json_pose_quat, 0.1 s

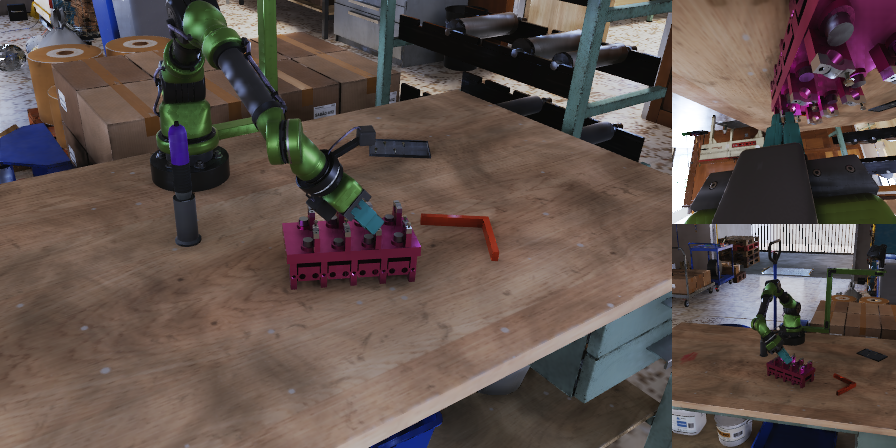R 548 89 122, 6 67 -74, -100 5 -3, 6. Camera 1270 -463 631, -72 49 -49, 55 84 2
{"arm": {"position": [0.548, 0.089, 0.122], "rotation": [0.270, -0.647, 0.673, 0.236], "gripper": 0.006}}

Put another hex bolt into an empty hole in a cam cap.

{"arm": {"position": [0.549, 0.089, 0.121], "gripper": 0.000}}
